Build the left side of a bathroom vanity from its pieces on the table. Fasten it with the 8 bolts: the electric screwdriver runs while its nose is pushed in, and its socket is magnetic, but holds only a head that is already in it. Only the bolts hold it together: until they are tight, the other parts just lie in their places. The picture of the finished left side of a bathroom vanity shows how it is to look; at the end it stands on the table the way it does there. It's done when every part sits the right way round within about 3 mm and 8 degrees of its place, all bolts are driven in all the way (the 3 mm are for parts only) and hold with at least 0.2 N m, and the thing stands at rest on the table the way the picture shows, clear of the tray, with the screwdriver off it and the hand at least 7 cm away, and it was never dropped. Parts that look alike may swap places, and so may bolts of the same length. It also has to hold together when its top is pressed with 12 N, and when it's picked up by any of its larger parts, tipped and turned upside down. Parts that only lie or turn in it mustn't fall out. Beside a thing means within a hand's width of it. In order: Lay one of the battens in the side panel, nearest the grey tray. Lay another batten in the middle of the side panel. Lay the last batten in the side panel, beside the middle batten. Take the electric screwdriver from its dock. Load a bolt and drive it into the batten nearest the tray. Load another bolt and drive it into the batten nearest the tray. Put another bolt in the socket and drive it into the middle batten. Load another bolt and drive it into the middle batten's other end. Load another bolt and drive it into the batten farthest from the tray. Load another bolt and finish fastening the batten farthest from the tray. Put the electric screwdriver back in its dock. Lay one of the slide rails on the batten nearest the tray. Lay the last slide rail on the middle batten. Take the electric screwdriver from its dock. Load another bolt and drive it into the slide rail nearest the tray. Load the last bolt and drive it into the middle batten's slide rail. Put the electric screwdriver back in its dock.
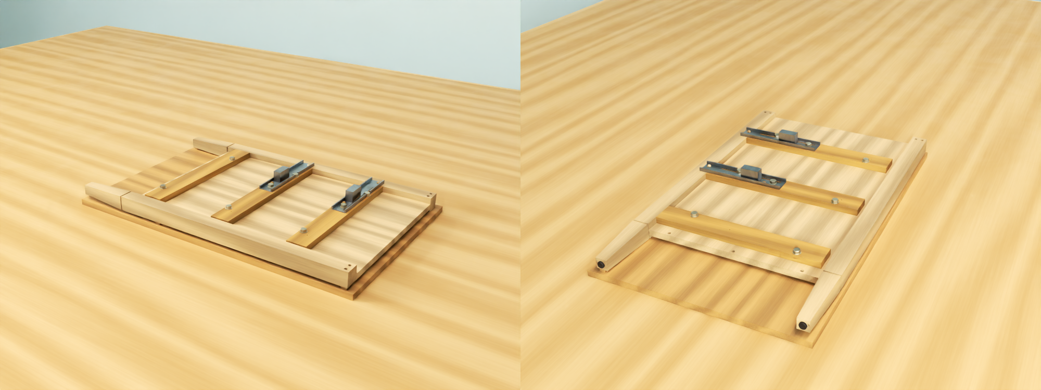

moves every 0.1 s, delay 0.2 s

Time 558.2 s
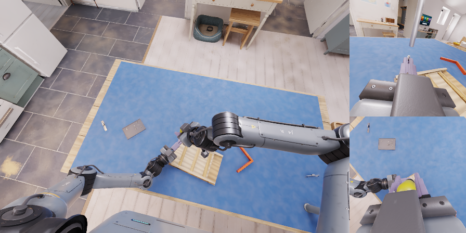C568 R506648290464586535570501571036e605575260 L510695287570506572572500430002e407640236

hold
hold
hold
hold
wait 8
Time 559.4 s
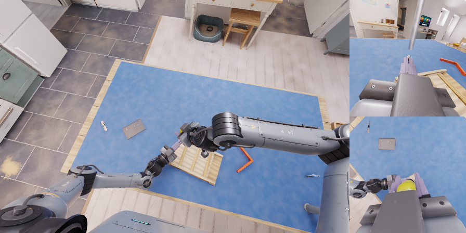C568 R506649290464586535570501571036e605575260 L510694287569506572572500430002e407640236

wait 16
L500499500
L500494500
L500490500
L500490501
L500492501e497497505
L500493501
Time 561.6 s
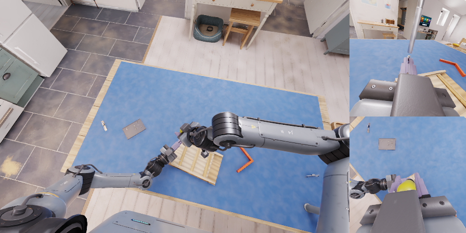C568 R506649290463586535570501571036e605575260 L510691287569506572572500430002e405639237

L500494501
L500494500
L500493500
L501493501
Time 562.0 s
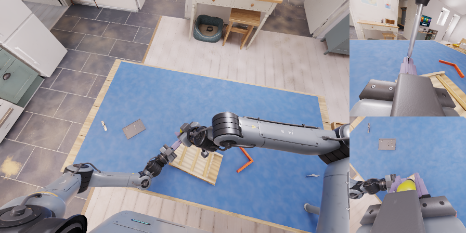C568 R506648290463586535570501571036e605575260 L510689287569507572572500430002e404638239

L501494501
hold
L500496500
hold
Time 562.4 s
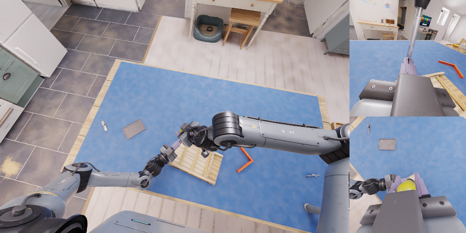C568 R506648290463586535570501571036e605575260 L510688287569507572572500430002e403638239

L500499500
L500502500
L500504500
L500503500
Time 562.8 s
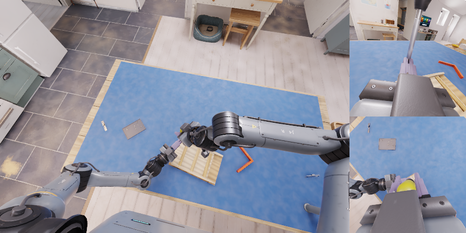C568 R506648290463586535570501571036e605575260 L510687287570507572572500430002e403638239

hold
hold
hold
hold
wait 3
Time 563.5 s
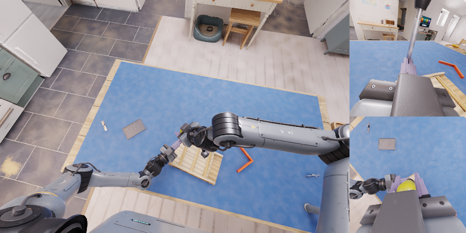C568 R506649290463586535570501571036e605575260 L510688287569506572572500430001e404638239

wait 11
L500501500500500500514
L500501500500500500513
hold
L500500500
hold
R500499500
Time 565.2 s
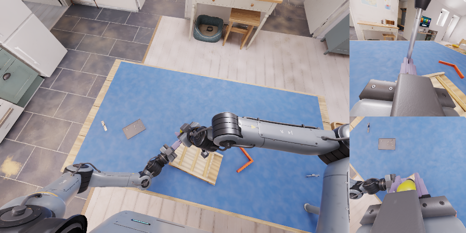C568 R506649290463586535570501571036e605575260 L510689287569506572572500430008e404638239

hold
L496500496
L490500491
L482501483
R500500500 L476502478
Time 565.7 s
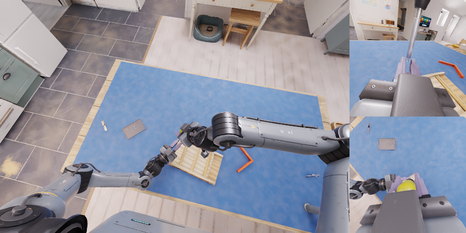C568 R506649290464586535570501571036e605575260 L510689287569506572572500430014e403638238

R503506498 L472504480500501505500e479490497
R507514497 L471506488501503510506
R512525495 L469508502502506517500
R517536492 L468510511502509524505
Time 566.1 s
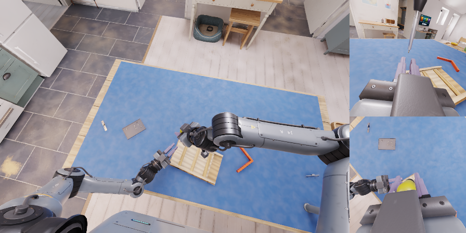C568 R507650289464586535570501571036e606576259 L500690278570509571571502430014e396635235

R519542491e518523476 L467510517502511527500
R519543492 L467511517502513528500
R515539493 L467512516502515527500
R510533495e505514487 L466512515502517526504
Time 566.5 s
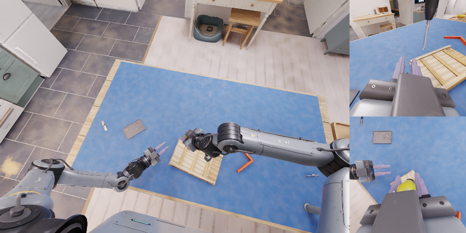C568 R513665286464586535570501571036e612585251 L486694282572530563557526422020e381623244

R505523497 L464512514501519525500
R502513499 L464512514501520524506
R500505499 L464512514500521523500
L465512514499522522508
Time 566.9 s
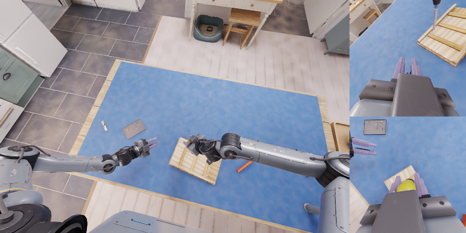C568 R518680284464586535570501571036e615592245 L471699288568557546521545413019e371606252

L465511516499523520500e499478518
L464511516498524519500
L463511516497525518500
L463510515496526517504
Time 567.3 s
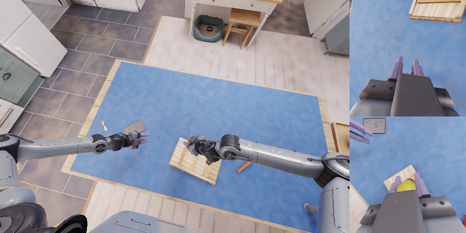C568 R518682284464586535570501571036e614593245 L455704294557578526476545414027e367594259

L464509515495527515500
L465508515494528514500
L465508515492528513500
L464508516491528511504e532499533
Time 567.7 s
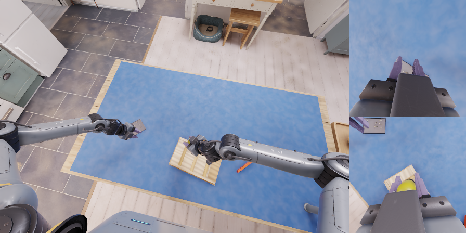C568 R518681284464586535570501571036e614593245 L439709301540592502435530430032e371590267

L465509516491527510500
L467510515491526508500
L476514511492520506500
L485517507494513504500
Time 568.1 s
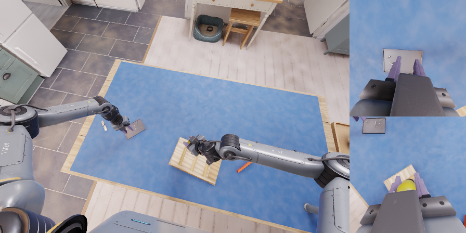C568 R518681284464586535570501571036e615593245 L422712307519596478408509461036e383589280

L493517503497507502500
L498514501
L500508500
R500499500501500500500
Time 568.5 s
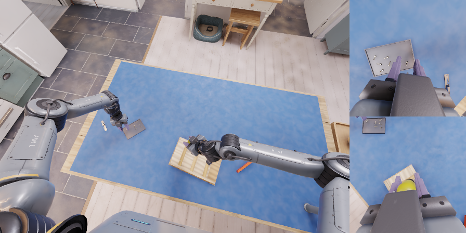C568 R518681284464586535570501571036e614593245 L414719310507594466402501482036e398595287

hold
L500500500
hold
hold
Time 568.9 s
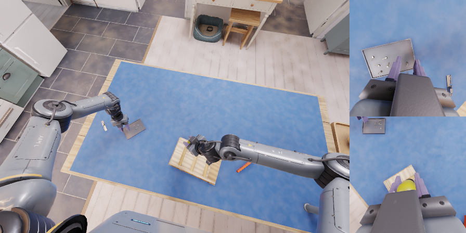C568 R518681284464586536570500571036e615593244 L414721310507594466402501482036e399597287

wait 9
R500500500 L500501500500500500489
R501502500 L500504500500499500500
R501503499 L500507500500497500477
R500503499 L500509499500497500500
R500503500 L500510500500498500500
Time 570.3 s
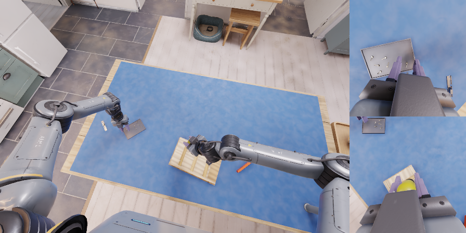C568 R518682284464586536570500571036e615593244 L414722310507594467402501481026e400597287

R500503500 L500509500
R500502500 L500506501500499500488
R498501502 L500503501
R498501503
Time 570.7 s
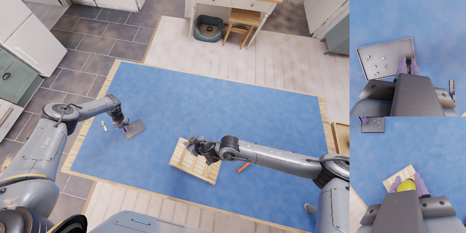C568 R518683284464586536570500571036e614594244 L414726310508594467402501478007e403601286

R500500499
R502499497
R502499500
R501500503 L500501499
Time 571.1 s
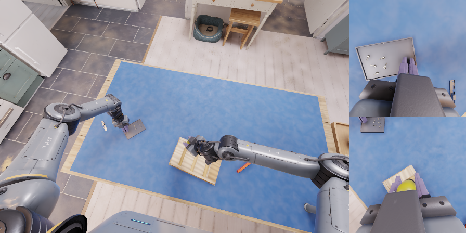C568 R518684284464586536570500571036e614595244 L414726310508594467403501478006e403601286

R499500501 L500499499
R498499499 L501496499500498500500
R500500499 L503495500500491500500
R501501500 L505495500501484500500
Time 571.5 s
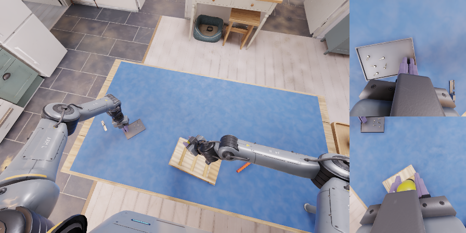C568 R518684284464586535570500571036e614595244 L414726310508594467403501477006e403601286

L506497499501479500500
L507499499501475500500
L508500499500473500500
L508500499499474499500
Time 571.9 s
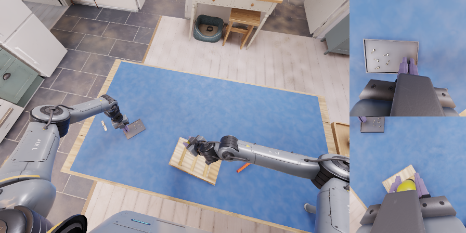C568 R518685284464586536570500571036e614595244 L416724310516594471412501452007e397600284

L507502500499480499500
L504504500500487499500
L502505499500493500500
L500504500500498500515
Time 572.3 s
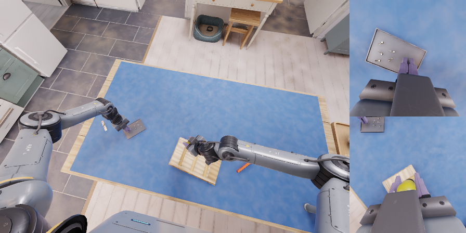C568 R518685284464586536570500571036e614595244 L419725310526594477433501426006e390601279

R501499501 L501503500500500500507
L500501500
hold
hold
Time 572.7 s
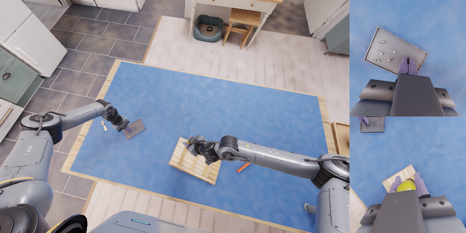C568 R518685284464586535570500571036e614595244 L420726310527594478436501423006e390603278

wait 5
L500499500
L500497500
L500495501501500501506
L498493503504500505500
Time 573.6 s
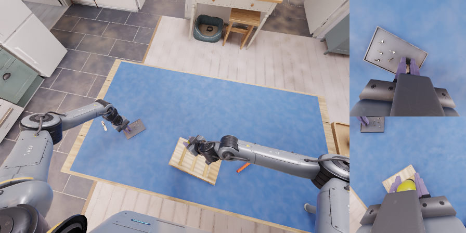C568 R518685284464586535570500571036e614595244 L420726310527594478436501423013e390602278

L495492505508500509518
L492493507512500514500
L491496509514500517519e490489498
Re499497502 L493498508512500514500
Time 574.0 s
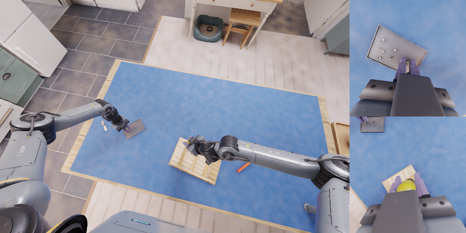C568 R518685284464586535570501571036e614595244 L418723311520597484436501423017e385599276

L495498505508500509500
L497499502504500504500
hold
hold
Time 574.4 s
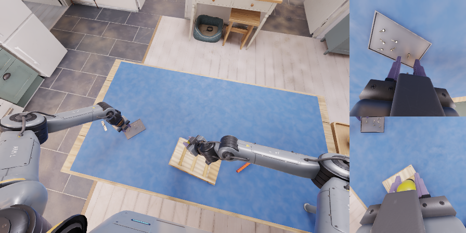C568 R518685284464586535570500571036e614595244 L415722314500600501436501423036e383596276

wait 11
R500500500 L500500500500500500493
R500502500 L500502500500501501500
R500505500 L500504500500502501478
R500505499 L500506501500503500500
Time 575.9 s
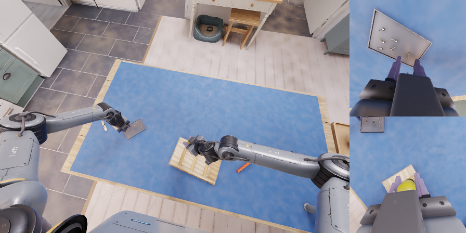C568 R518685284464586535570500571036e614595244 L415722314499600502436501423036e382596276

R500505499 L499508501500503500495
R500505500 L499509500500502500500
R501504500 L500509500500501500500
L500506500500501500500
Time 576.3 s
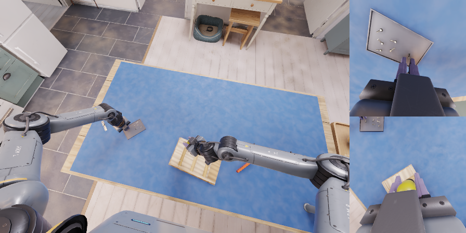C568 R518686284464586535570500571036e613596244 L415725314498600503433501426011e384598276

R500504500 L500504500
hold
hold
L500501500500500500489
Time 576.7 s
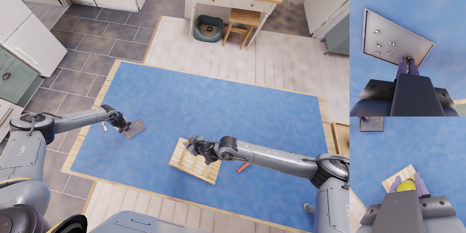C568 R518687284464586535570501571036e613596244 L415728314498600502432501426011e386600276

R500503499
hold
hold
hold
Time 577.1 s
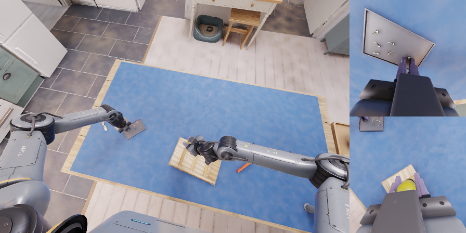C568 R518687284464586535570500571036e613596244 L415728314498600502432500427011e386600276

L500501500
L500501500
hold
hold
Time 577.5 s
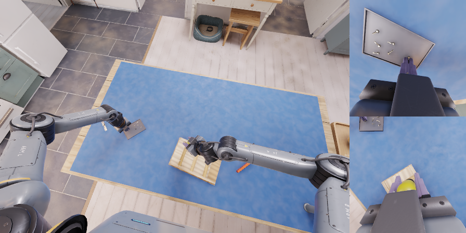C568 R518687284464586535570500571036e613596244 L415728314498600502432500427002e386600276

hold
hold
R500504500
hold
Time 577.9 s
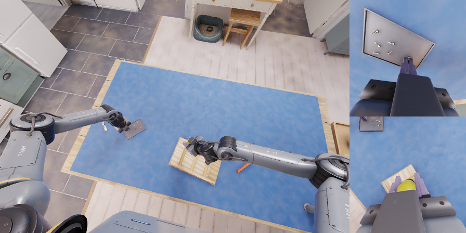C568 R518687284464586535570500571036e613596244 L415728314498600502432501427002e386600276

hold
R500503499
hold
hold
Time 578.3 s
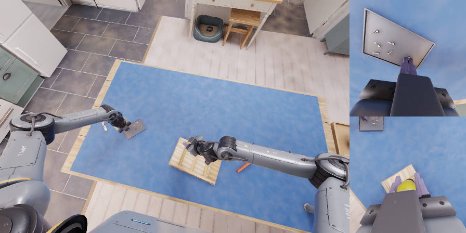C568 R518687284464586535570500571036e613596244 L415728314498600502432501427002e386600276

hold
hold
hold
hold
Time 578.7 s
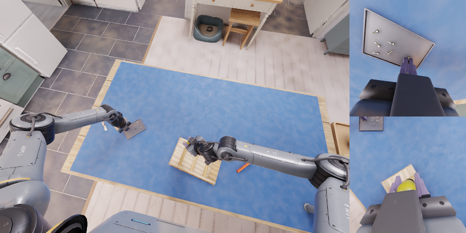C568 R518687284464586535570500571036e613596244 L415728314498600502432501427002e386600276

R500504499
hold
hold
hold
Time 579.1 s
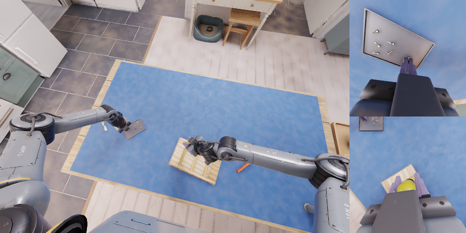C568 R518687284464586535570500571036e613596244 L415728314498600502432501427002e386600276

hold
R500504500
hold
hold
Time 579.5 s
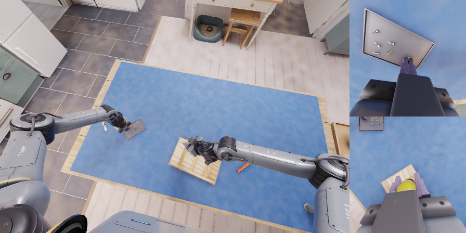C568 R518687284464586535570500571036e613596244 L415728314498600502432501427002e386600276

hold
hold
hold
R500504499
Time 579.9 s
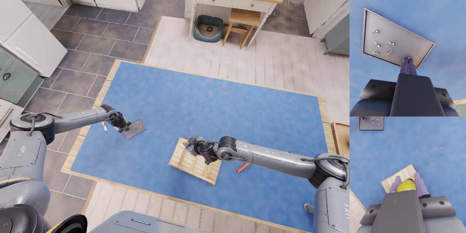C568 R518688284464586535570500572036e613596244 L415728314498600502432501427002e386600276

hold
hold
hold
hold
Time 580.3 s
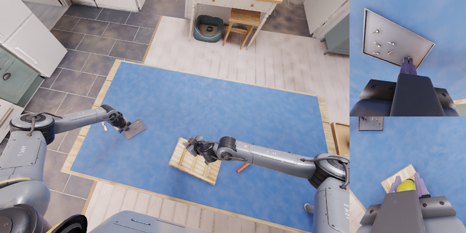C568 R518688284464586535570500571036e613596244 L415728314498600502432501427002e386600276

R501504499
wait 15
L500499500
L500494500
L501487499
L504480498501498499500
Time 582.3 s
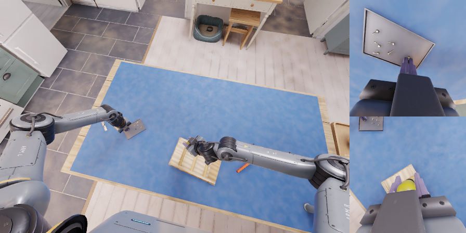C568 R518688284464586535570500571036e613597244 L415728314498600502432501427002e386600276

L511479495501495498500
L522484491502490497500
L533490487504485495500
L540494483504482493500
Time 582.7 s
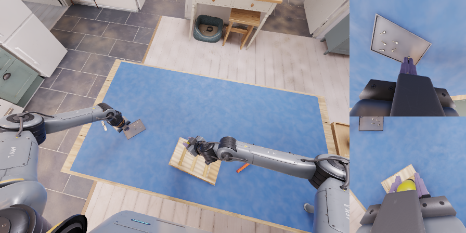C568 R518688284464586535570500571036e613597244 L417720313500600504435503424002e381595275

L543496481504480492500
L544497482504479492500e501509496
L544497483504480491500
L543496483503480490500
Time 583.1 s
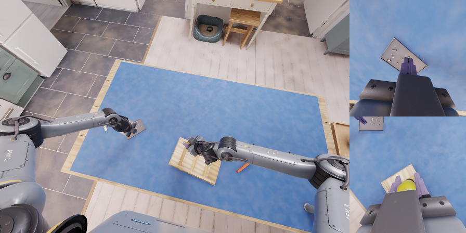C568 R518688284464586535570500571036e613596244 L434716306507599510458513410002e379597272

L542497481503480490500
L543498481503480490500
L544499482502480489500e510517495
L546499481501480488500
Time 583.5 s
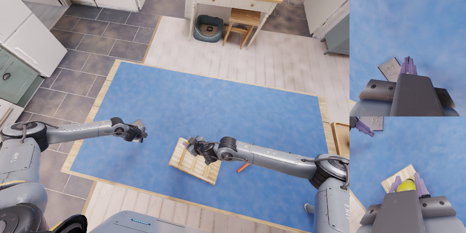C568 R518688284464586535570500571036e613596244 L453714299516597519490521403002e381603270

L546498481501481488500
L546498481500481488500
L545497483500481488500e517522493
L544497482500482487500
